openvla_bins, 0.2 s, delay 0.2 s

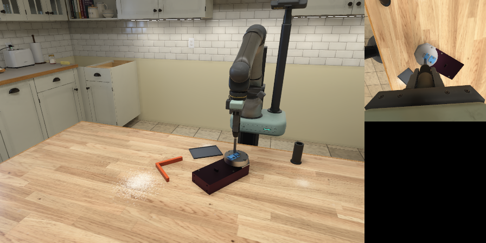R 222 22 989, 3 93 37, -34 36 -87, 30. Base. Camera 608, -2 -92 -38

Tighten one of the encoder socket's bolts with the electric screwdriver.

128 128 128 128 128 128 1 128 128 128
